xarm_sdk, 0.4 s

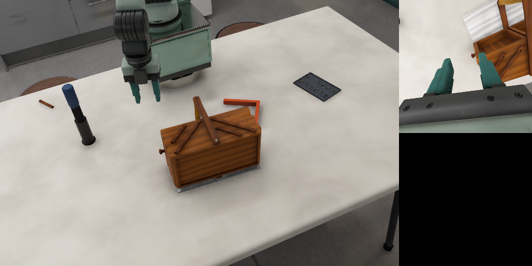R 395 -198 248, -1 0 -100, 34 94 0, 46. Camera 1240 -337 920, -67 22 -70, 39 92 -8
arm.set_servo_cartesian([394.6, -198.0, 248.0, -180.0, -0.4, 160.0])
arm.set_gripper_position(413)

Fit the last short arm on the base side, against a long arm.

arm.set_servo_cartesian([344.3, -284.4, 264.2, -180.0, -0.5, 138.5])
